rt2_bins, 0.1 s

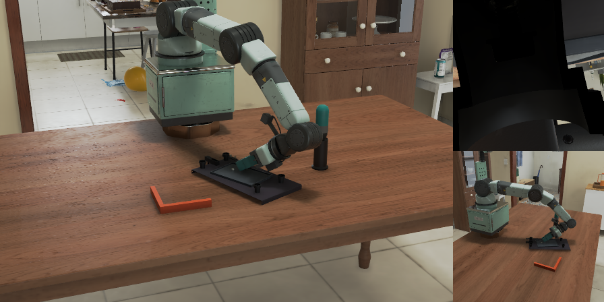R 443 29 34, -68 -52 -53, 60 -80 0, 6. Camera 1975 -529 685, -89 30 -35, 32 95 -1

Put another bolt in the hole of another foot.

0 128 128 129 129 127 128 254
